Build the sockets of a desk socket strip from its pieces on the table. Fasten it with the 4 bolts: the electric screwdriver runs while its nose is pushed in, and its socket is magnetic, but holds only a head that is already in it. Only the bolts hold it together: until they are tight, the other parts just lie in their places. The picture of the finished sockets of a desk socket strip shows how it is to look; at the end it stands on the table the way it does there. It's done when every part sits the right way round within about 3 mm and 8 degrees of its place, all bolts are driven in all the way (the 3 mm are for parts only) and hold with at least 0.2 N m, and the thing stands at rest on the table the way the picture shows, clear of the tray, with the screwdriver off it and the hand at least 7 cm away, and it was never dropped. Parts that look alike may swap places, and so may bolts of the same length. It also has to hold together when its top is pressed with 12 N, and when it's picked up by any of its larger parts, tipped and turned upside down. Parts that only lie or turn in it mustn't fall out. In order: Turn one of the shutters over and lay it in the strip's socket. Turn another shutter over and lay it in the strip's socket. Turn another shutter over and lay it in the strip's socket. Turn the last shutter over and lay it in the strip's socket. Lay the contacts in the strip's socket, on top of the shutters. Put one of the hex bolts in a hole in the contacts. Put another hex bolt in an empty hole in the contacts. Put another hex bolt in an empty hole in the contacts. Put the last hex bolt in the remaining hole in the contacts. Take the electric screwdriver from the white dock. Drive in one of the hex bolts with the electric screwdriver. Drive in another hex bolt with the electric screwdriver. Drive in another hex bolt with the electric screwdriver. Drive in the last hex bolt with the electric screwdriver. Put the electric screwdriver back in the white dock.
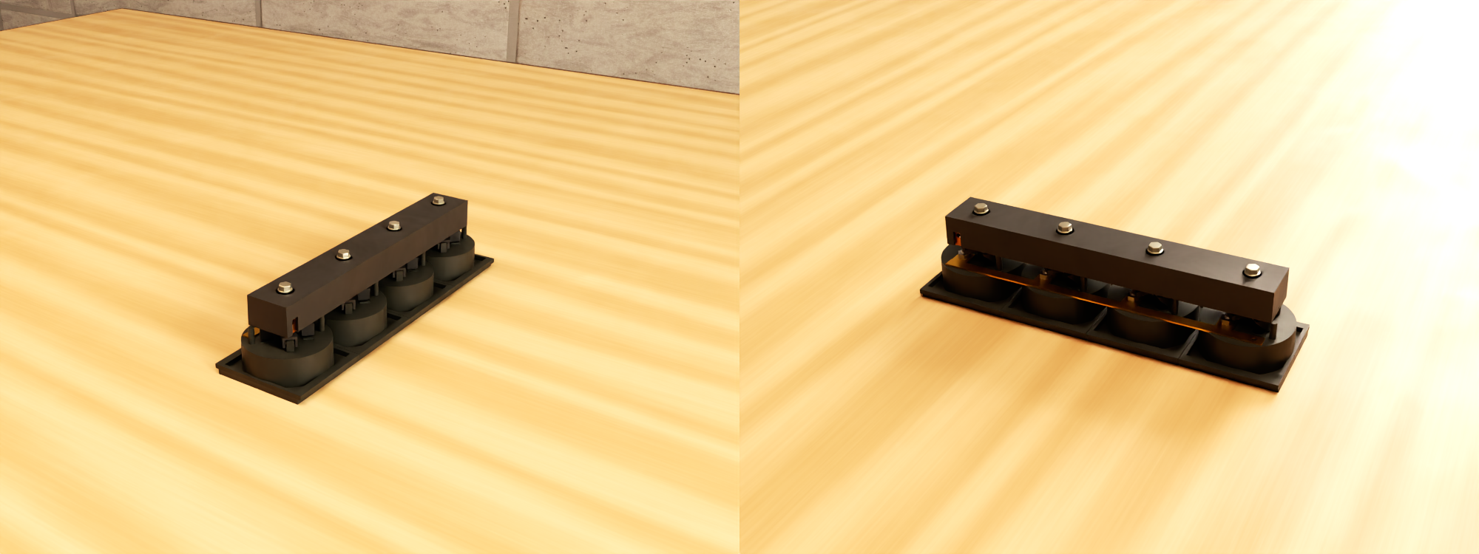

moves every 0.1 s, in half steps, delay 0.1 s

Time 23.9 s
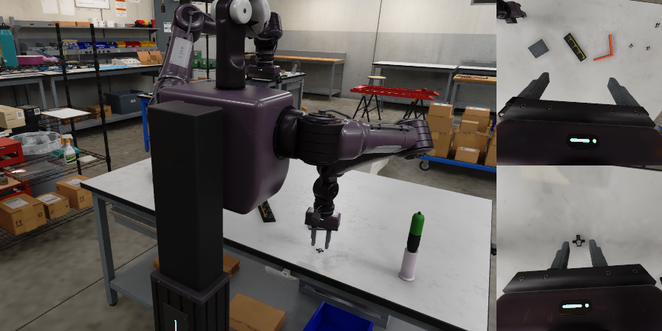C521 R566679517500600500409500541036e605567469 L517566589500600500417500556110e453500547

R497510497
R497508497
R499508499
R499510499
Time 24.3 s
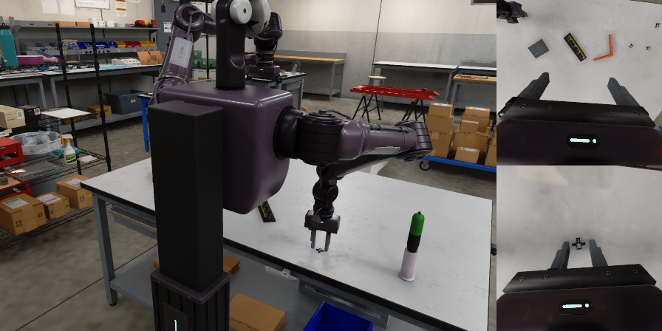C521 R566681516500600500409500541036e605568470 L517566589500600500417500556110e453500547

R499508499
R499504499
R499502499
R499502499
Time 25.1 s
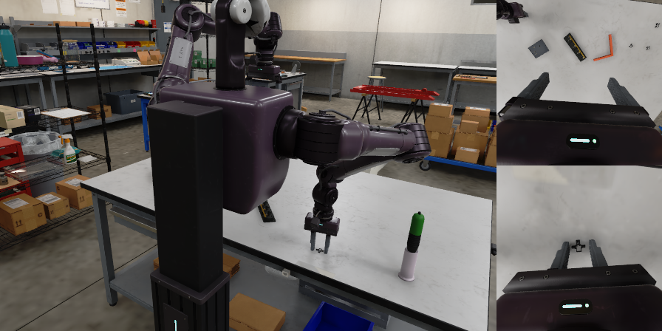C521 R566683516500600500409500541036e604570470 L517566589500600500417500556110e453500547

R499498499
R499498499500500500500
hold
hold
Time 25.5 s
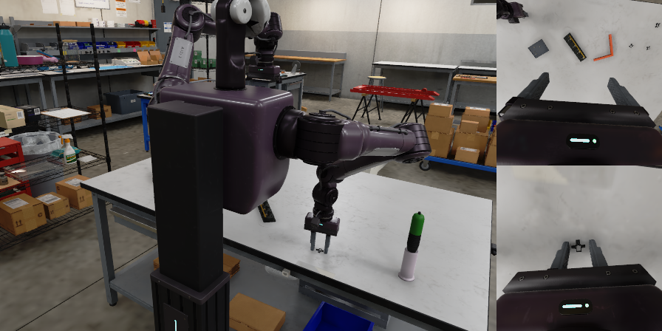C521 R566683516500600500409500541036e605570470 L517566589500600500417500556110e453500547

hold
hold
hold
R500500500
R499500499500500500477
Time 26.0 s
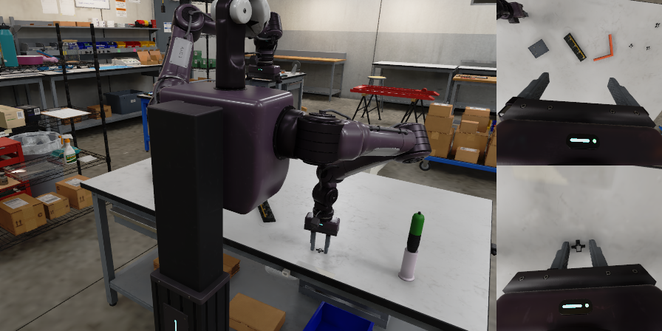C521 R566683516500600500409500541036e605570470 L517566589500600500417500556110e453500547

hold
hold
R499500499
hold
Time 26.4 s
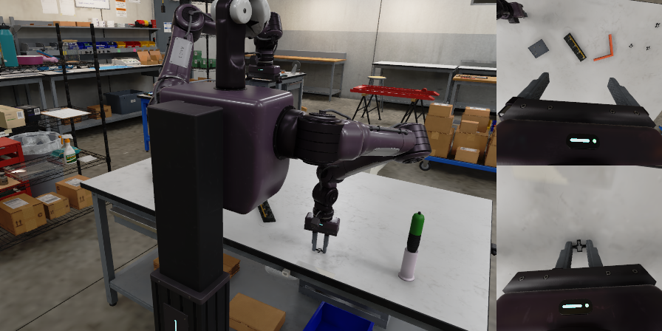C521 R566683516500600500409500541025e605570470 L517566589500600500417500556110e453500547

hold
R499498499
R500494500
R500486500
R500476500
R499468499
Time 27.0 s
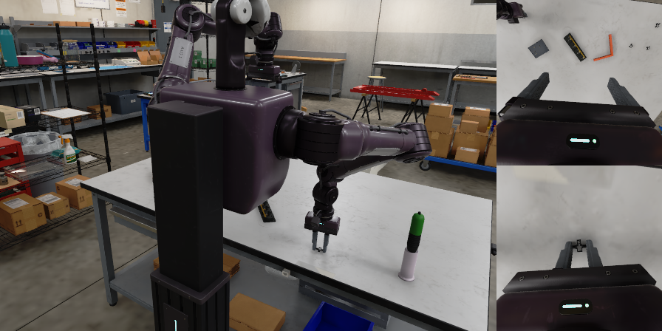C521 R566682517500600500409500541025e605569470 L517566589500600500417500556110e453500547

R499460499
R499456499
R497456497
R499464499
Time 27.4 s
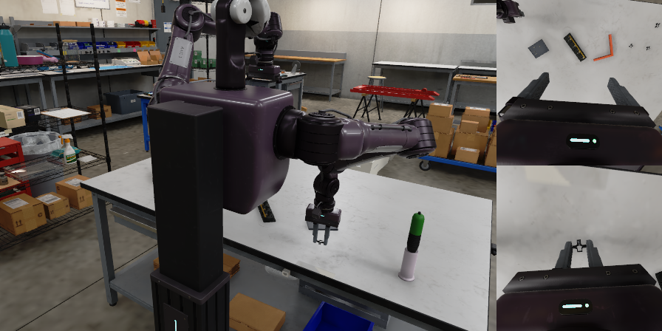C521 R566674517500600500409500541026e606565468 L517566589500600500417500556110e453500547

R499476499
R499488499e500488503
R499494499
hold
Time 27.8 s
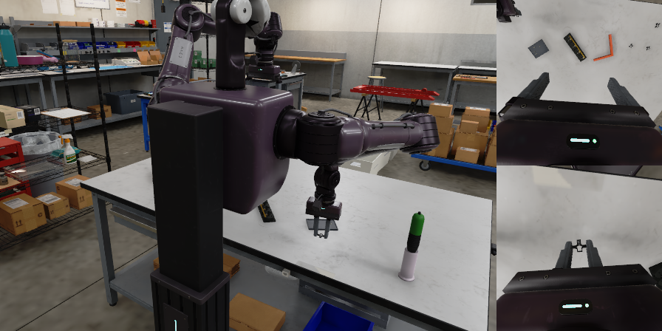C521 R566668516500600500409500541025e607562467 L517566589500600500417500556110e453499547

hold
hold
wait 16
R497498500501500501500 L497502497499502499460
R495494507507502507500 L500510494497506494460
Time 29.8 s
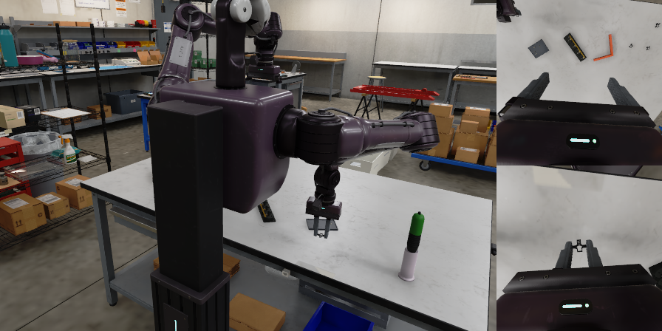C521 R566668517500600500409499541025e607562467 L517566589500600500418500557110e453499547

R488488516513502518500 L503524489493514487460e472516517
R478478526520504531500 L505540482488524478500
R470468536525506542500 L510552475486532470500
R466460545532506552500e516512423 L513564469485538460460
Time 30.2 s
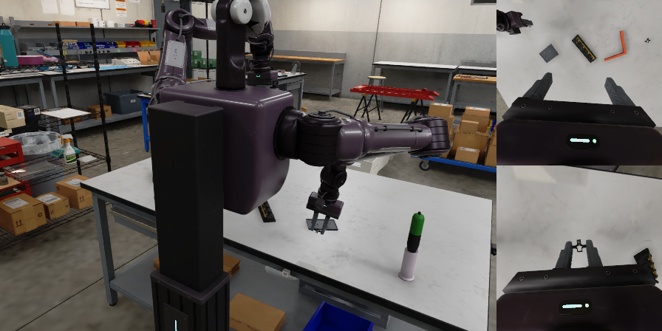C521 R563665521483598512412479542025e610563459 L519573586511599493427513567092e445503551

R464454552537506558500 L514572468485544454460
R467452555539508560500 L515574470488544451463
R469450555537508561500 L515574470491542449500
R471446554537506564500 L516570467494540446500
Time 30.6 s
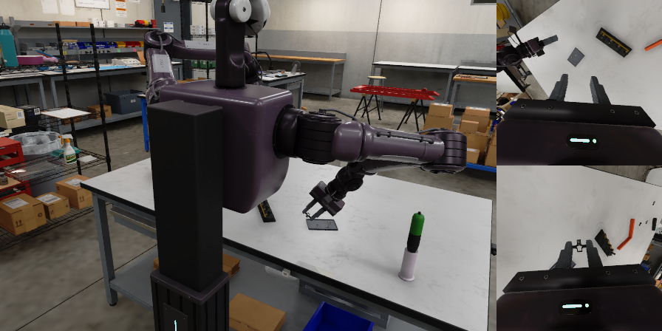C521 R555655533446575537433435535025e612567443 L522589580539589475461540583034e427519563

R471444551537504564500e493544490 L513570467495538445500e444602519
R471444548536504562500 L513572469498534442500
R471444545533504559500 L514572471501532442500
R471452543529502552500 L513570469504528439500
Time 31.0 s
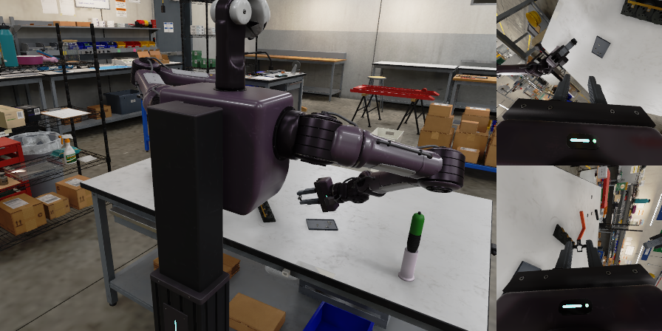C521 R549643544422531554472405515025e611576439 L526605573562566458505550587033e413540567

R470464538522500542500 L511570471505524438500
R467476533514502528500 L510570472507522437500
R469486526508502514500 L510570472510518437500
R477492516504500507500 L508568471511514435500
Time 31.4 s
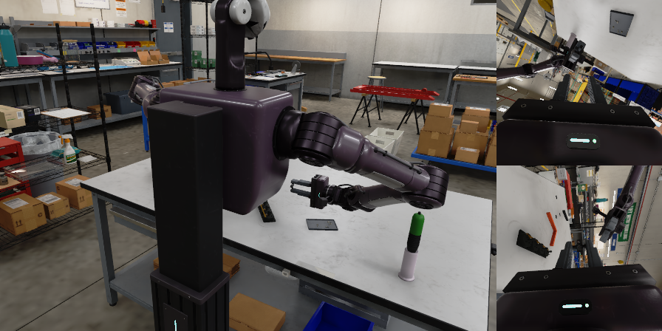C521 R542636553418501557499400500025e605591445 L529622566579531447544531584033e412559569

R486496508 L511564468511510438500
L516554467509504448500
L520540468507502461500
R500498497 L522524471505502476500e540548502
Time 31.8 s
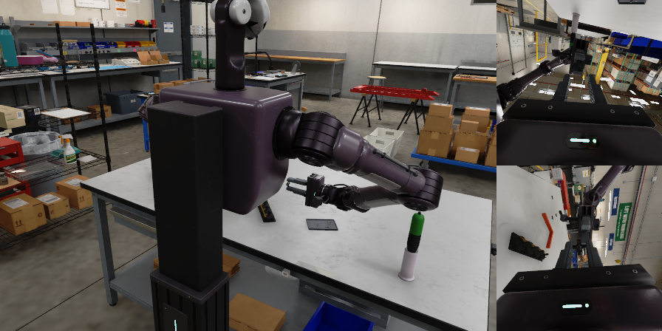C521 R540635555418499557500400500025e605592446 L532634560583503444556505583033e420576570

L522512474502500487500
L518506481
L510502488
hold
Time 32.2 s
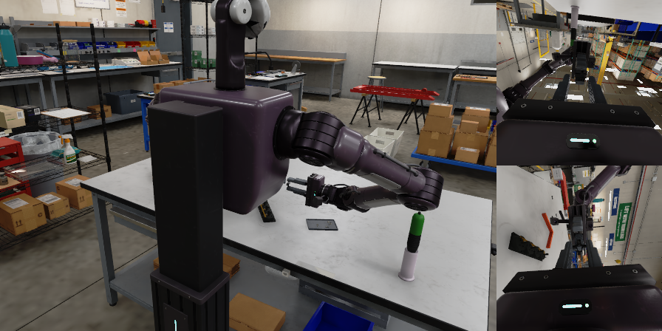C521 R540635555418499557500400500025e605592446 L536636556583499444556501583033e424580570

hold
hold
hold
hold
hold
hold
hold
hold
hold
hold
L500498497
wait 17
L501498499
L504498496501500499500
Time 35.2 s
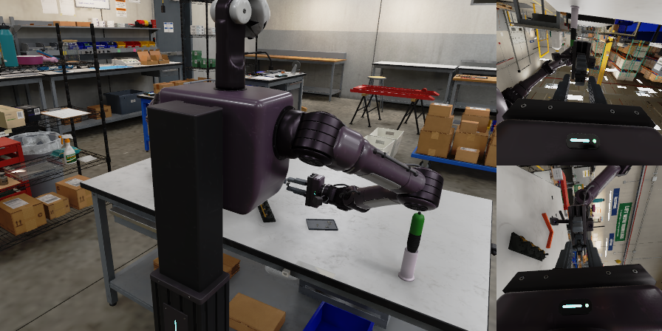C521 R540635555418500557500400500025e605592446 L537636556583499444556501583033e424580570

L509498495
L513498493503500500500
L514496492
L515496489
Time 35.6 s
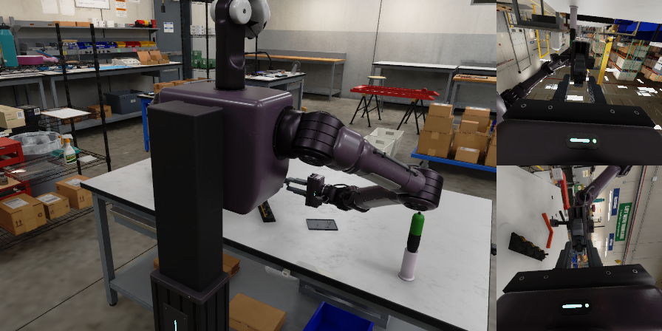C521 R540635555418500557500400500025e605592446 L539636556583500444556500583033e426580570

L510498491
L506498495
L503498497
hold
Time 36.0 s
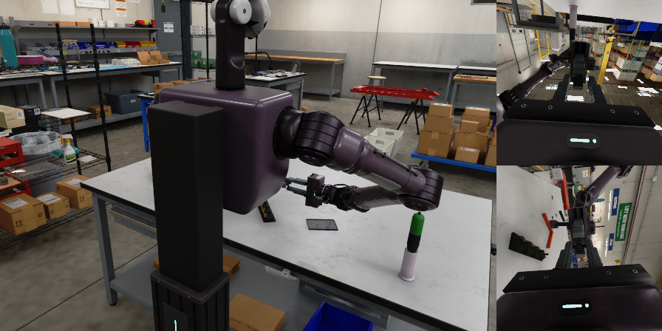C521 R540635555418499557500400500025e605592446 L541635554583500444556500583033e427580571

hold
L499498496500500500479
hold
L499498499
hold
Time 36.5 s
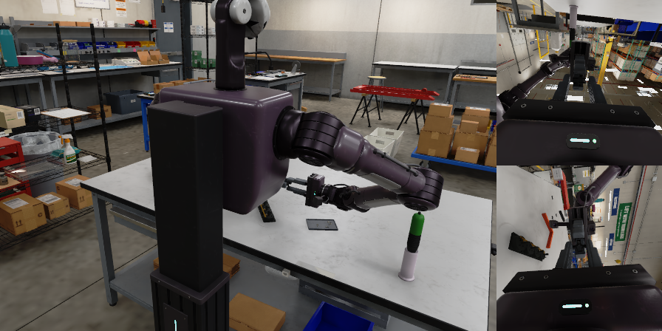C521 R540635555418499557500400500025e605592446 L541635554583500444556500583033e427581571

hold
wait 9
R499498499500500500515
R499498499500500500511
hold
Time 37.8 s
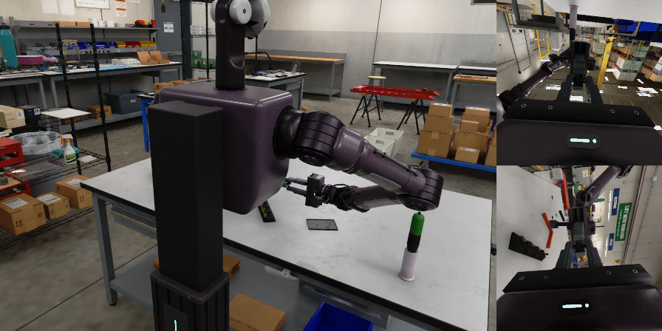C521 R540635555418500557500400500025e605592446 L541635554583500444556500583024e427580571

hold
hold
R503500494 L494500500
R509500489 L488500505
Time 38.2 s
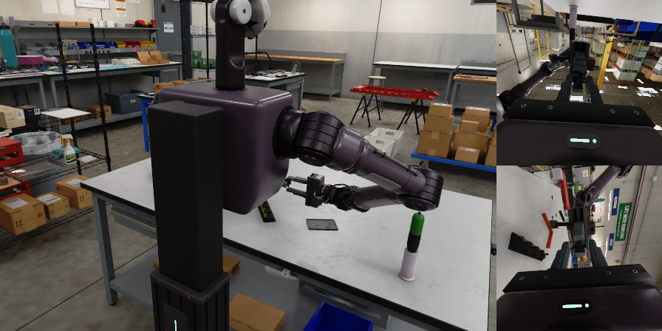C521 R540635555418500557500400500036e605592446 L541635554583500444556500583024e427580571

R521500481500500494500 L484502509500500508500
R528498474502500487500 L482506513498498518500
R537498466507498475500e521454481 L487516515499496534500
R541498462509496462500 L489524515498494548500
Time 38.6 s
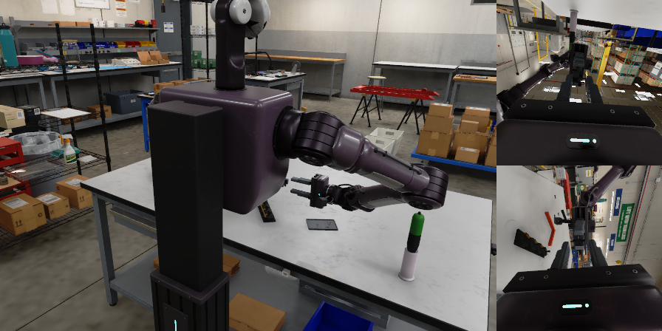C521 R545636550418505557493400499036e608586441 L538637557583507445555507583024e424575571

R547498462512492451500 L497528514496492561500e509438513
R544500459514488441500 L501534513494486568500
R544498459514484435500 L502536511498482569500e522456509
R543498458514480435500 L498536510501478569500
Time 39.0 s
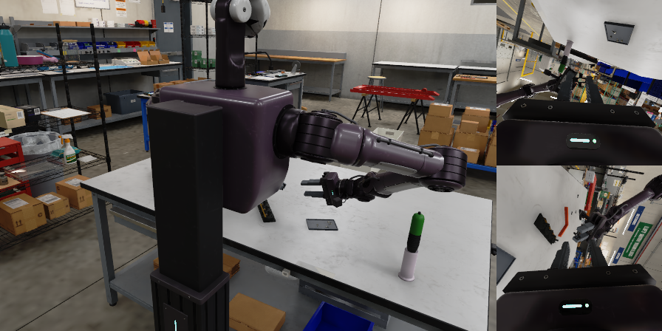C521 R554635543420528554461409489036e611573437 L538643560577538449542529586024e425566573

R543496458513476437500 L497532514503474568500
R546498458508472438500 L497532514504470567500
R548496458507468439500 L498530515507464564500e575464510
R547494457505466441500 L497530514510462561500
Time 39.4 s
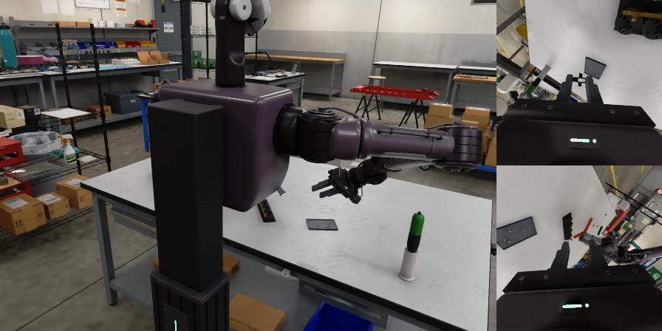C521 R564635534433559545427438471036e613560432 L537651563557574463505541591024e434558575

R546492455501462442500 L495528515513460559500
R544492454498460445500 L495528515516458556500e607480492
R544490454497458446500e496462517 L495526515520456552500
R546490452492454447500 L494526517525454551500
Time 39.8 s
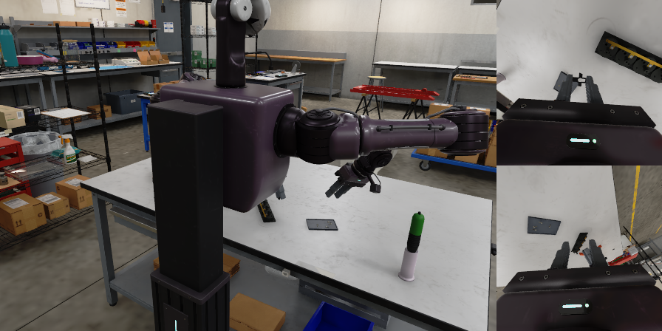C521 R575634524454583531419474448036e612551430 L537657567527595485461525589024e453552575

R546486455489452450500 L495524515526454546500
R547490457485452454500 L492528512528458542500
R546490461485454460500 L495526510524466532500
R540490466484460465500e490464536 L496526504519476523500
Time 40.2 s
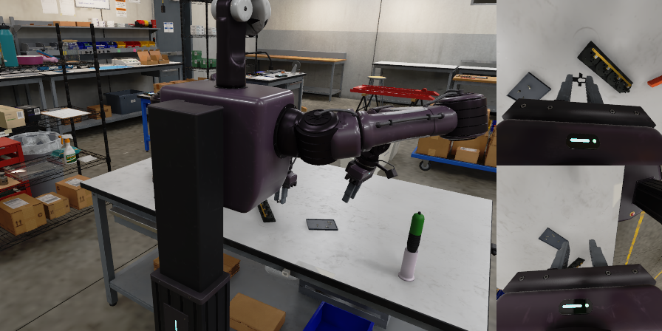C521 R586632514480597513437497422036e611543435 L536663571493599508431489571024e478553568

R527492473487470474500 L494522503512486513500
R515494481491480481500 L494516500505494506500
R505496490495490491500 L496508498501498501500
R500498497497496497500
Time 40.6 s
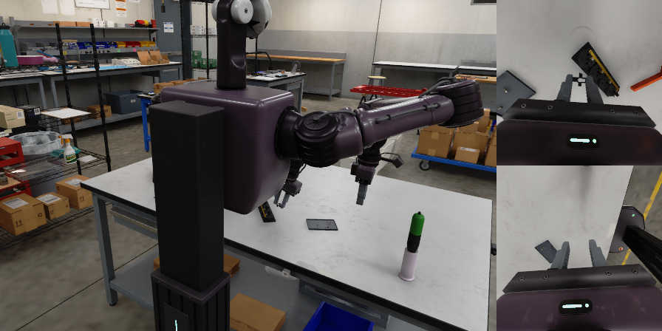C521 R594631508499600501458500409036e610537439 L536668572479596516425474560024e489559562

hold
hold
hold
hold
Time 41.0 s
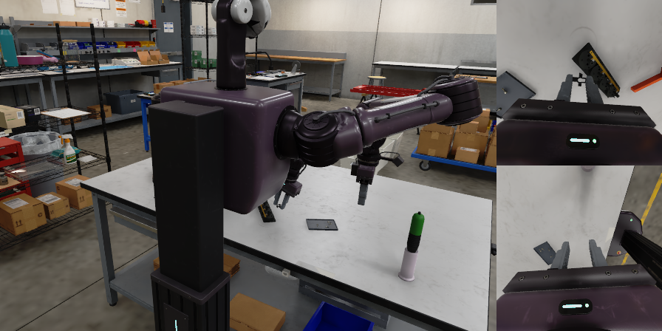C521 R594631508500600500459500409036e610537440 L536668572479596516424474560024e489559562

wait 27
L494500500
L490500498
L482502498
L473506497500500497500
L466508496
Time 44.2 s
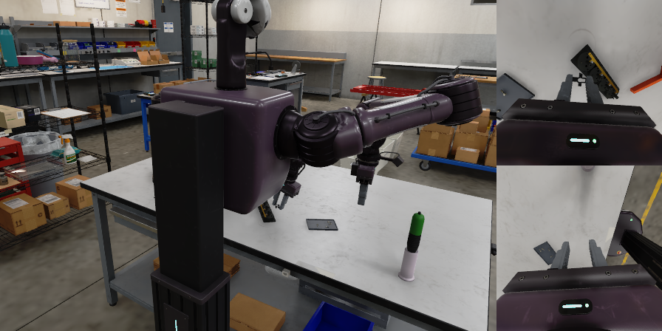C521 R594631508499600500459500409036e610537440 L534668572479596516425474560024e487559563

L466508496499500499500
L475508496
L485506498
L493504498
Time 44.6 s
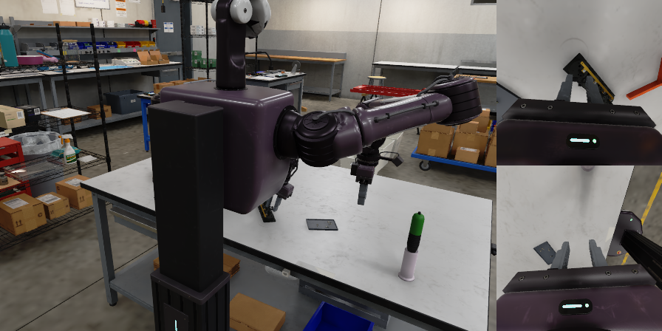C521 R594631508499600500459500409036e610537440 L528671572480597516424475560024e482559566

hold
hold
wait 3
L496502498
L496506498
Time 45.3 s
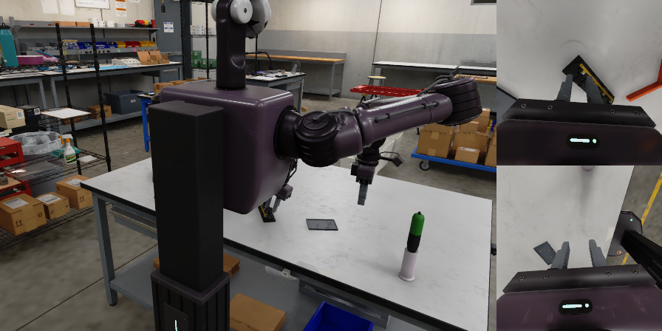C521 R594631508499600500459500409036e610537440 L527671571480597516424475560024e482560566

L497506500
L497504500
L493502501
L491500502
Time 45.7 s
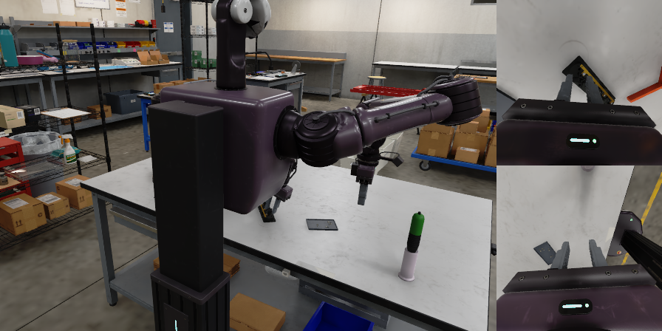C521 R594631508499600500459500409036e610537440 L527673571480597516424475560024e482560566

L491500502500502500500
L493500501497504497500
L492500500492502491500e465510518
Re500500506 L492500500487502482500e441518527
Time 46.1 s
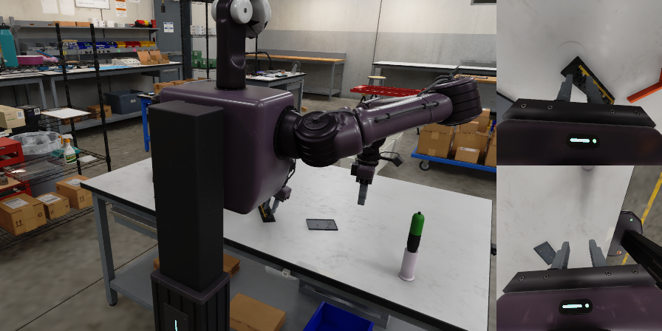C521 R594631508499600500459500409036e610538439 L526673572482597514425477562024e478561569

L493498501484502479500e430522527
L494500503484502479500e434522520
L493506501484502479500
L496502501487502482500
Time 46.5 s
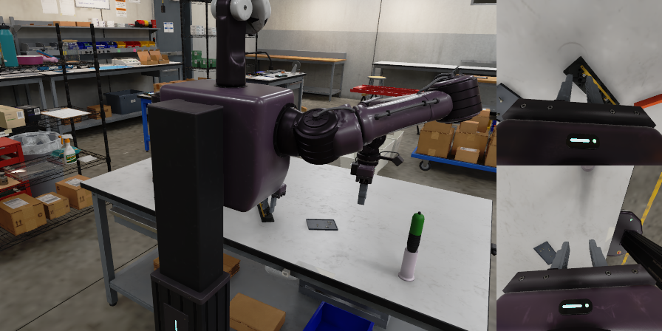C521 R594631508500600500459500409036e610536440 L525673572495600504424493564024e466564573

L497500500495502491500
L496502498501502501500
L496506498
L499508499
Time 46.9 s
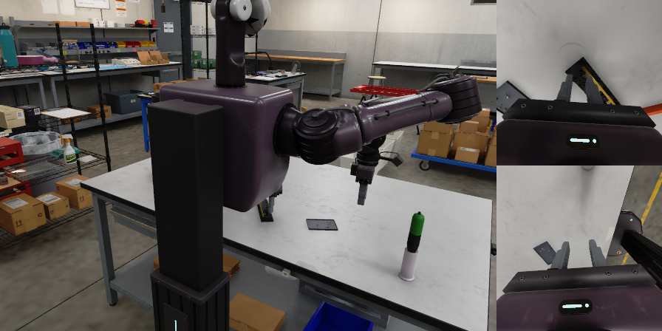C521 R594631508500600500459500409036e610536440 L524674572502600499425502566024e460565574

L499508499
L496506498
L494504500
L494502500500502500500
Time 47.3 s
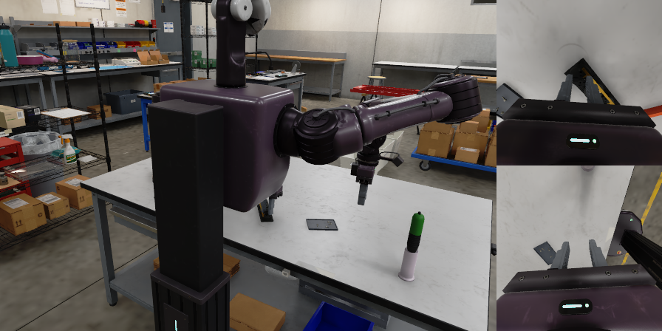C521 R594631508499600500459500409036e610536440 L524676572501600499425501566024e460566574

L496502501
L497502500500502500500
L496504498
L496504498501502499500
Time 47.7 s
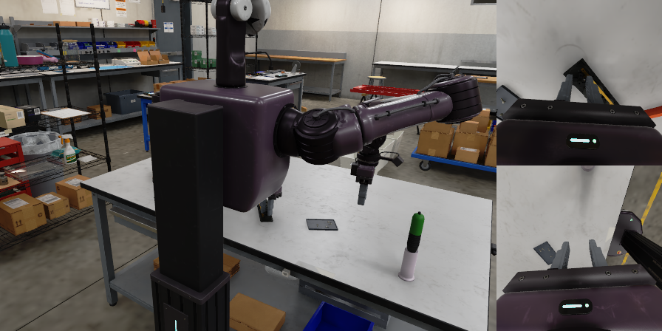C521 R594631508499600500459500409036e610536440 L524677573501600499425501567024e460567574

hold
L497500500
hold
hold
L497500500501500501515
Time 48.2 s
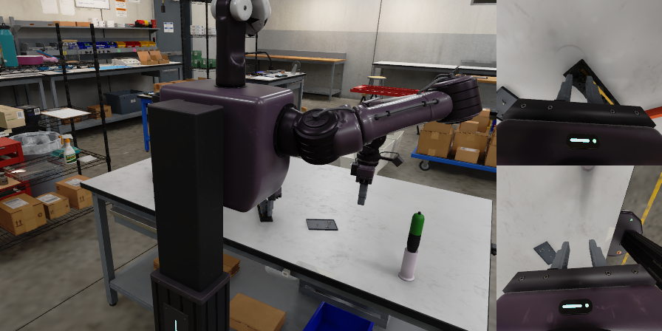C521 R594631508499600500459500409036e610536440 L524677573501600499426501567024e460567574

L497500500500500500509
L497500500500500500500
hold
hold
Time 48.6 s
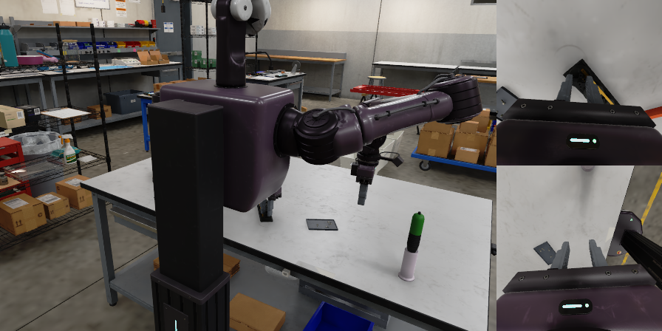C521 R594631508499600500459500409036e610536440 L524677573501600499426501567024e460567574

hold
hold
L499494499
L499488499
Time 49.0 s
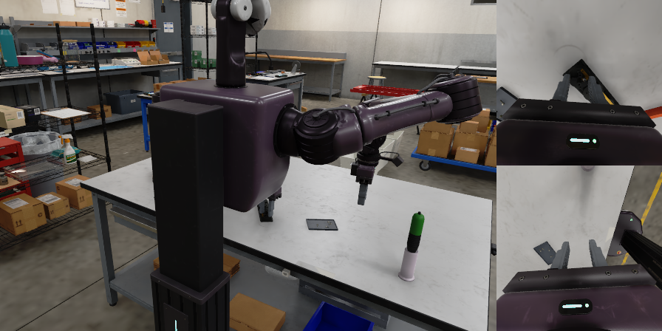C521 R594631508499600500459500409036e610536440 L523677573501600500426501567033e460567574

L499478499
L499466499
L497458500
L497456500
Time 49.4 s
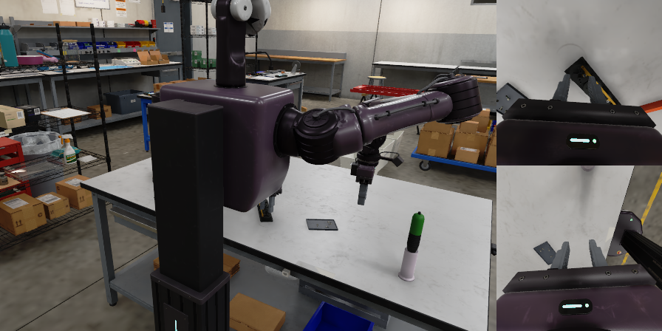C521 R594631508499600500459500409036e610536440 L524671573501600500426501567033e458564575

L497464500
L499476499
L497486500
hold
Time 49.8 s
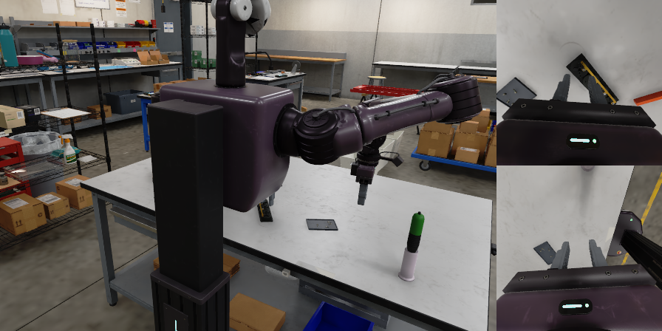C521 R594631508499600500459500409036e610536440 L524665573501600500426501567033e457561575

hold
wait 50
B500501500
B500508500
B500518500
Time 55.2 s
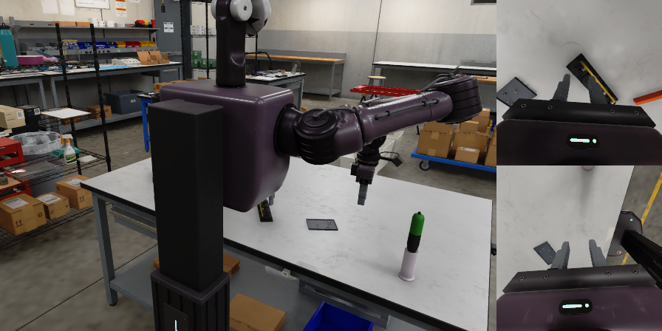C521 R594631508499600500459500409036e610536440 L523665573501600500426501567033e457561575

B500528500
B500537500
B500545500
B500552500
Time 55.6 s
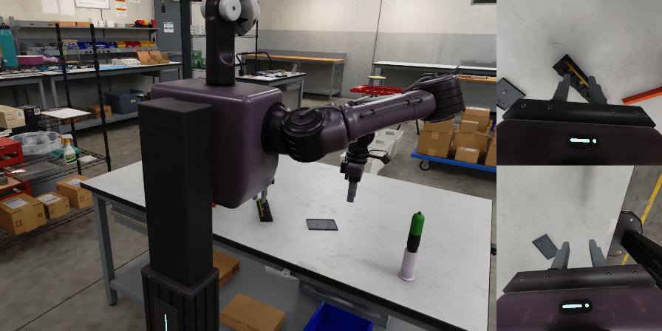C521 R585631514499600500459500409036e600536447 L514665579501600500426501567033e447561582

B500557500
B500561499
L499498499 B501564499
B501565500
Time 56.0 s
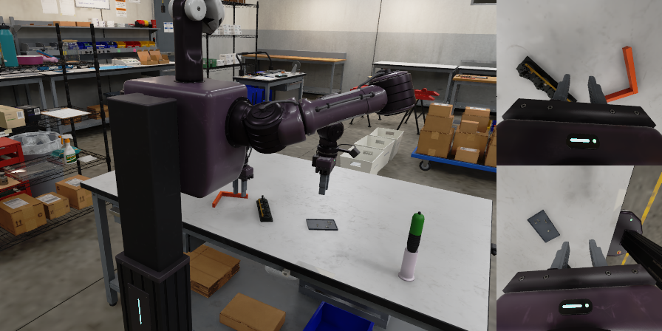C521 R564631528499600500459500409036e580536460 L494665593501600500426501567033e427561596

B500563500
B500561500
B500557500
B500551500
